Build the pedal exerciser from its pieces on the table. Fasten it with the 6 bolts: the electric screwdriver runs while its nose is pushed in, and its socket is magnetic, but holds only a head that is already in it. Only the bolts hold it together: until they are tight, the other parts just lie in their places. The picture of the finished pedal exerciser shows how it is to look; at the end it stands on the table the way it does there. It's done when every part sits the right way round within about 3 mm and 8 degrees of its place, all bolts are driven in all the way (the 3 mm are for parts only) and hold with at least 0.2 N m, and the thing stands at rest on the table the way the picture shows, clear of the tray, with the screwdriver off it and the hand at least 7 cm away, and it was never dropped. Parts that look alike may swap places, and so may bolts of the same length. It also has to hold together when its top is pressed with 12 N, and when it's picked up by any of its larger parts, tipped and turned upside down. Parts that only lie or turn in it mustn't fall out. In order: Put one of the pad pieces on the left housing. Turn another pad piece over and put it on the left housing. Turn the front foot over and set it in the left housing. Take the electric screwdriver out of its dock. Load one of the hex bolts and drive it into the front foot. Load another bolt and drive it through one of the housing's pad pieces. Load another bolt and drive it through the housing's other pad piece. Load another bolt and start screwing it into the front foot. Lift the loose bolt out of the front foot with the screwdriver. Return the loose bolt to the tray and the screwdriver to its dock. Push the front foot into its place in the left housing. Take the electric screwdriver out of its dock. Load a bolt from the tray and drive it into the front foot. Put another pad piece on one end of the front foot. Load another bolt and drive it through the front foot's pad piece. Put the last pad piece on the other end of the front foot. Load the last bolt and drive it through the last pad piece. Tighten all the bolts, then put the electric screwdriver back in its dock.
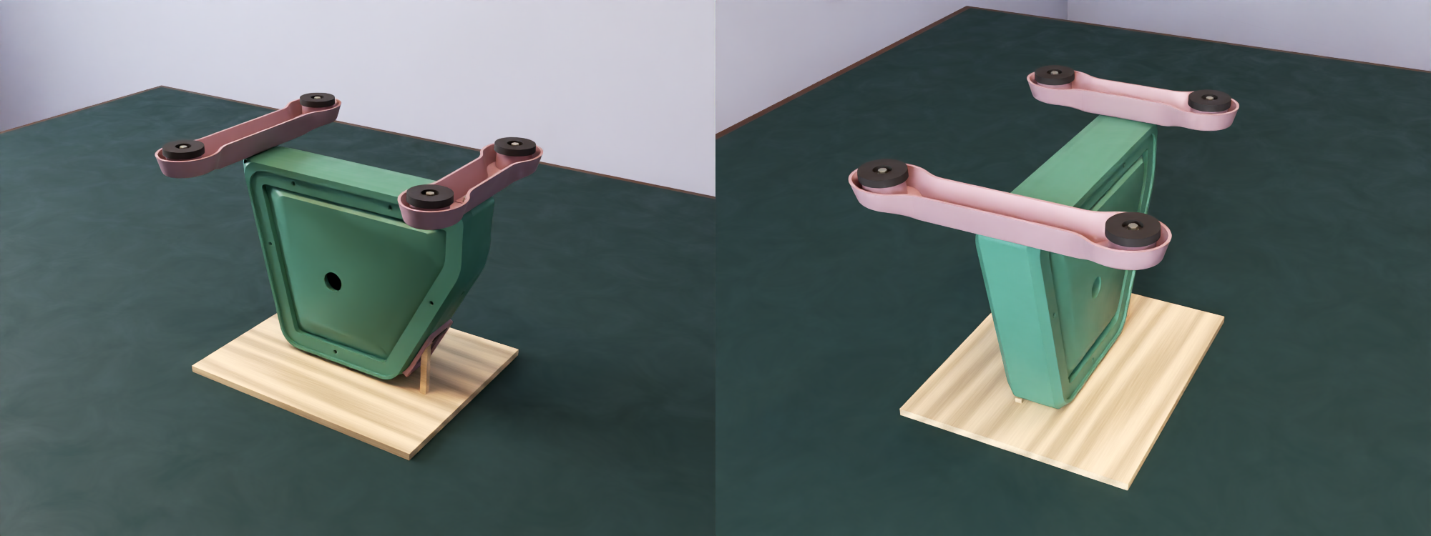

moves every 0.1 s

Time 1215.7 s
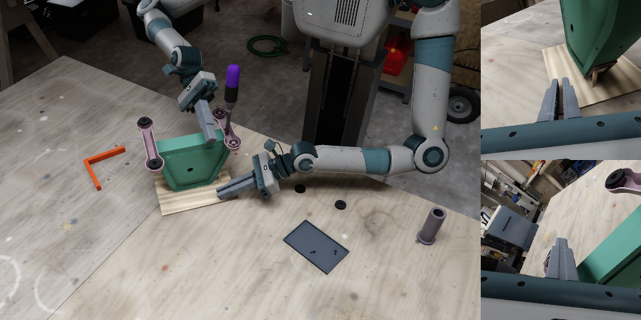C544 R484688465529536411442581514000e430667602 L486738463412546489488501599008e630707475

hold
hold
hold
hold
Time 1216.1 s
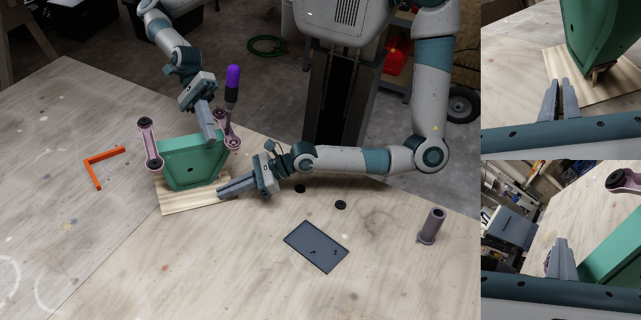C544 R484688465529536411442581514000e430667602 L486738463412546489488501599008e630707475

hold
hold
hold
hold
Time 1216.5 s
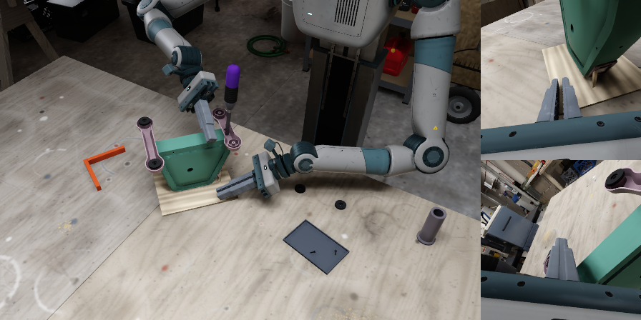C544 R484688465529536411442581514000e430667602 L486738463412546489488501599008e630707475

hold
hold
hold
hold
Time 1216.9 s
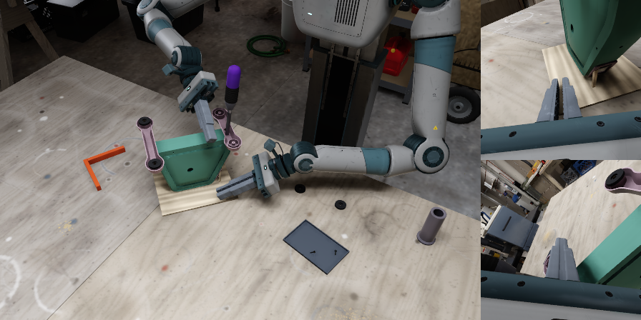C544 R484688465529536411442581514000e430667602 L486738463412546489488501599008e630707475

hold
hold
hold
hold
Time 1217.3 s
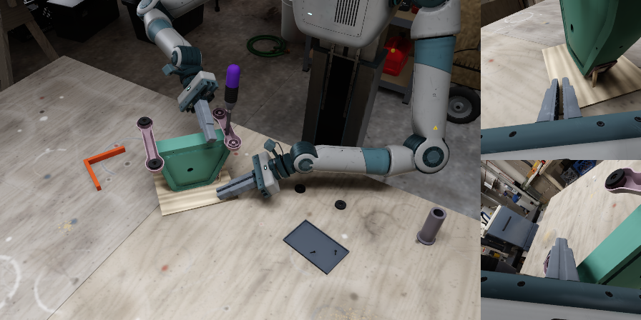C544 R484688465529536411442581514000e430667602 L486738463412546489488501599008e630707475

hold
hold
hold
hold
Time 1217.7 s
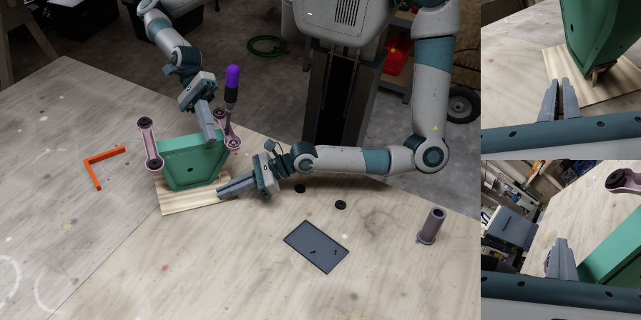C544 R484688465529536411442581514000e430667602 L486738463412546489488501599008e630707475

hold
hold
hold
hold
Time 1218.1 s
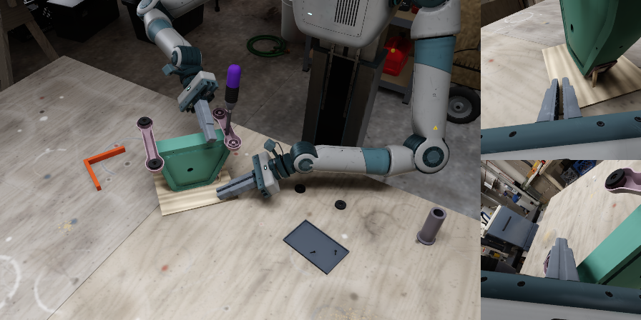C544 R484688465529536411442581514000e430667602 L486738463412546489488501599008e630707475

hold
hold
hold
hold
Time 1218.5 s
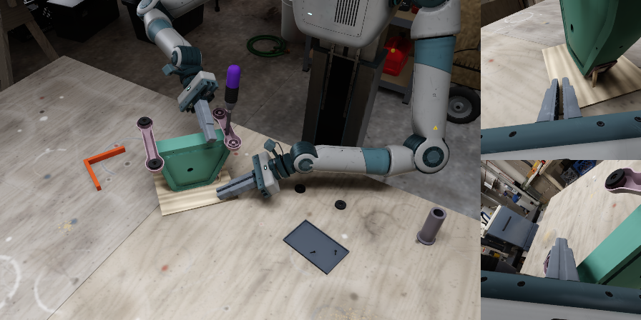C544 R484688465529536411442581514000e430667602 L486738463412546489488501599008e630707475

hold
hold
hold
hold
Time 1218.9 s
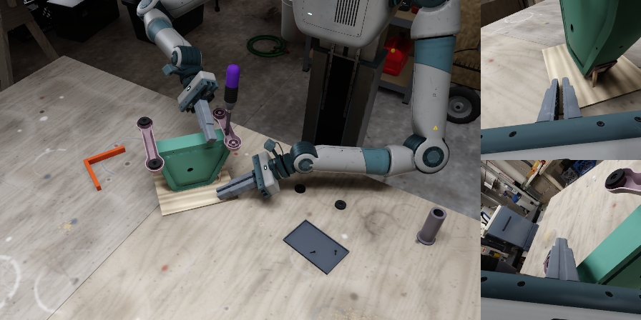C544 R484688465529536411442581514000e430667602 L486738463412546489488501599008e630707475

hold
hold
hold
hold
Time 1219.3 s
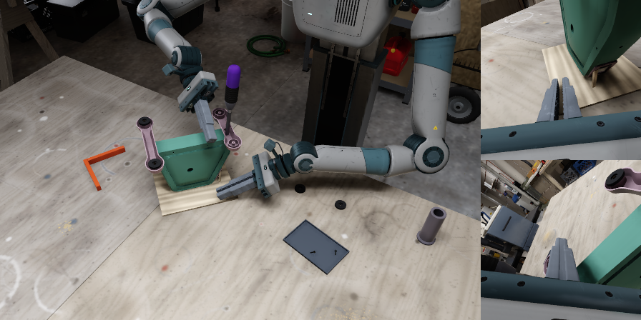C544 R484688465529536411442581514000e430667602 L486738463412546489488501599008e630707475

hold
hold
hold
hold
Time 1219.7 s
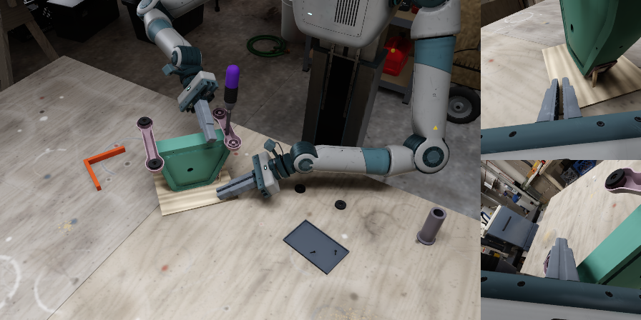C544 R484688465529536411442581514000e430667602 L486738463412546489488501599008e630707475

hold
hold
hold
hold
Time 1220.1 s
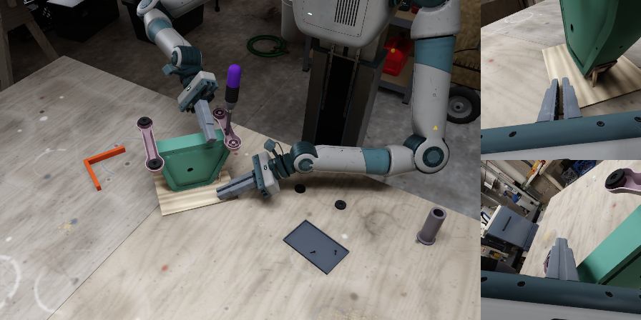C544 R484688465529536411442581514000e430667602 L486738463412546489488501599008e630707475

hold
hold
hold
hold
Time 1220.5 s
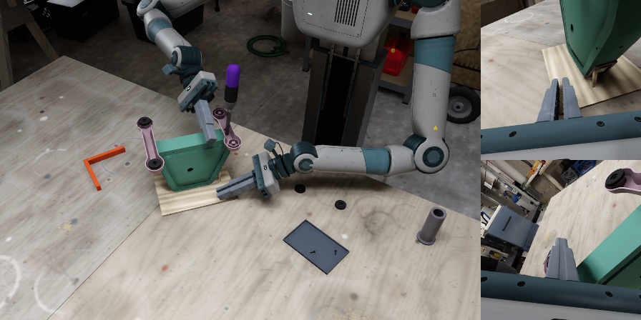C544 R484688465529536411442581514000e430667602 L486738463412546489488501599008e630707475

hold
hold
hold
hold
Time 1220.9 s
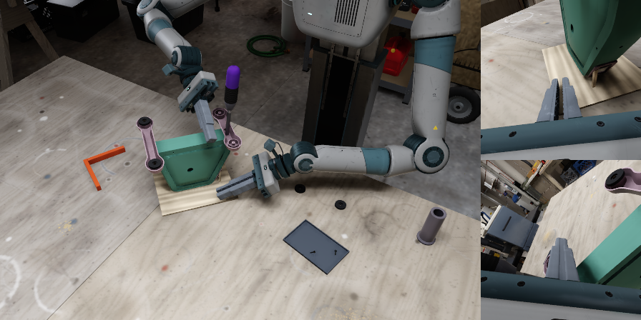C544 R484688465529536411442581514000e430667602 L486738463412546489488501599008e630707475

hold
hold
hold
hold
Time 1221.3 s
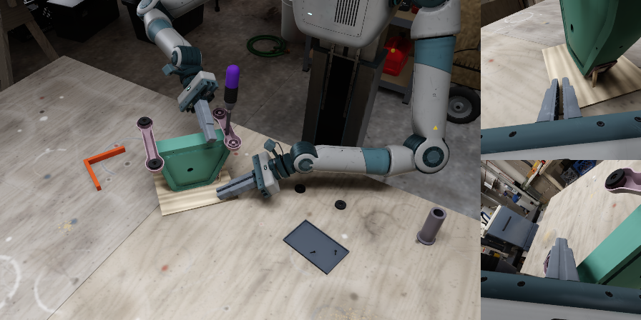C544 R484688465530536411442581514000e430667602 L486738463412546489488501599008e630707475

hold
hold
hold
hold
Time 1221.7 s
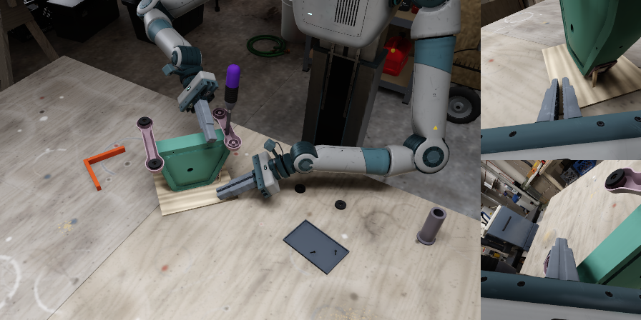C544 R484688465529536411442581514000e430667602 L486738463412546489488501599008e630707475

hold
hold
hold
hold
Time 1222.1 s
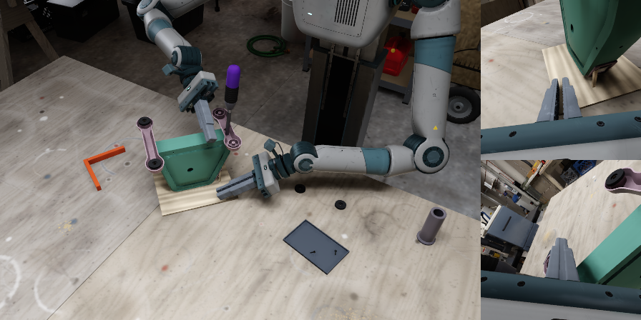C544 R484688465529536411442581514000e430667602 L486738463412546489488501599008e630707475

hold
hold
hold
hold
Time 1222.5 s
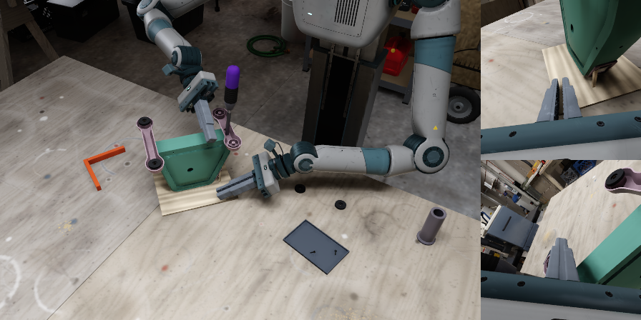C544 R484688465530536411442581514000e430667602 L486738463412546489488501599008e630707475

hold
hold
hold
hold
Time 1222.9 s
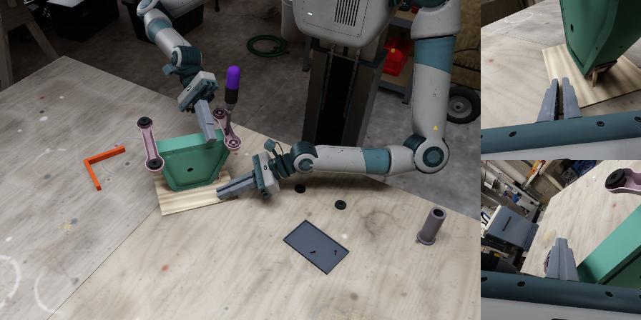C544 R484688465529536411442581514000e430667602 L486738463412546489488501599008e630707475

hold
hold
hold
hold
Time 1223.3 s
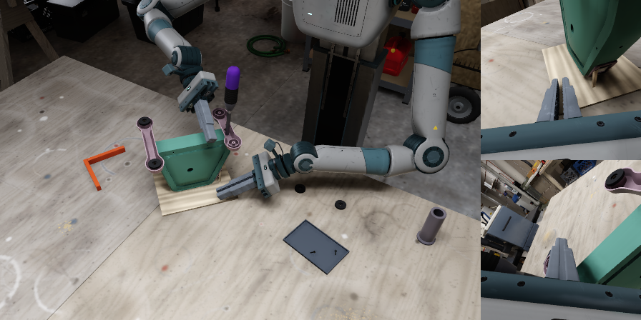C544 R484688465529536411442581514000e430667602 L486738463412546489488501599008e630707475

hold
hold
hold
hold
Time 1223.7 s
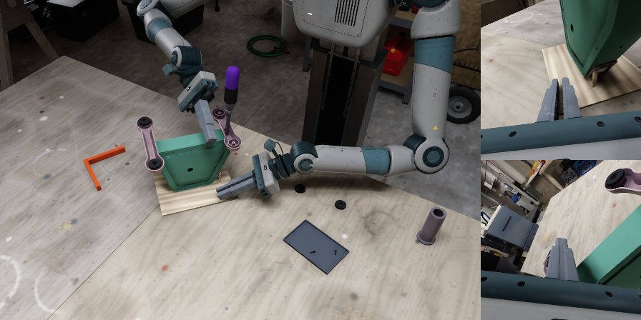C544 R484688465529536411442581514000e430667602 L486738463412546489488501599008e630707475

hold
hold
hold
hold
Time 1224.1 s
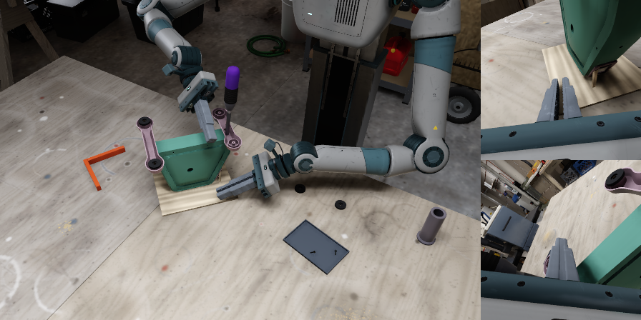C544 R484688465530536411442581514000e430667602 L486738463412546489488501599008e630707475

hold
hold
hold
hold
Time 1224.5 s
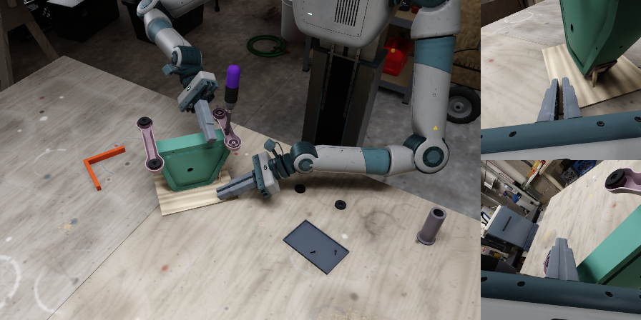C544 R484688465529536411442581514000e430667602 L486738463412546489488501599008e630707475

hold
hold
hold
hold
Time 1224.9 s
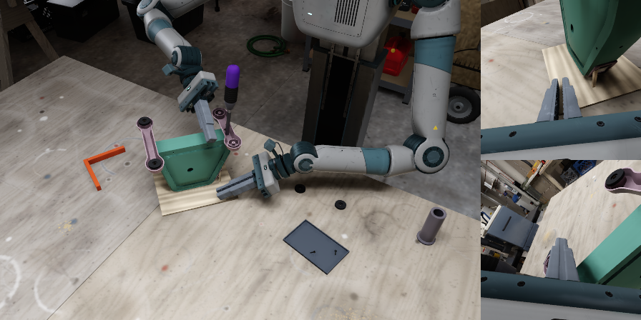C544 R484688465529536411442581514000e430667602 L486738463412546489488501599008e630707475

hold
hold
hold
hold
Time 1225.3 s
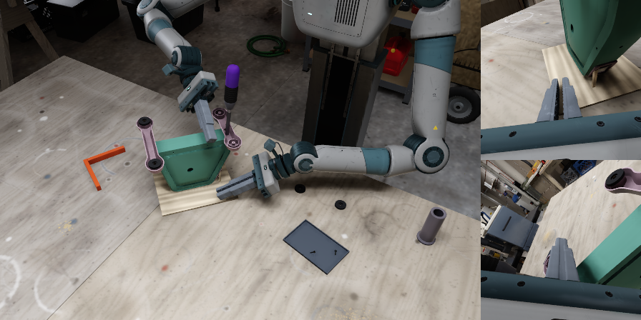C544 R484688465529536411442581514000e430667602 L486738463412546489488501599008e630707475

hold
hold
hold
hold
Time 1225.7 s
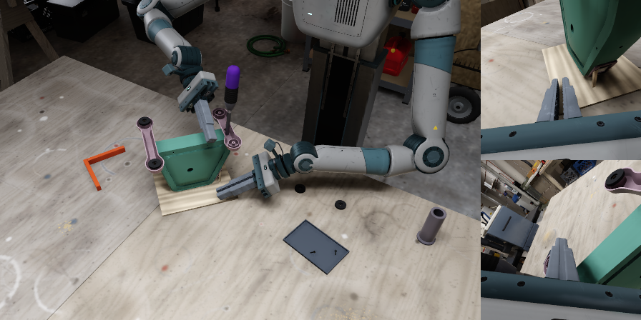C544 R484688465529536411442581514000e430667602 L486738463412546489488501599008e630707475

hold
hold
hold
hold
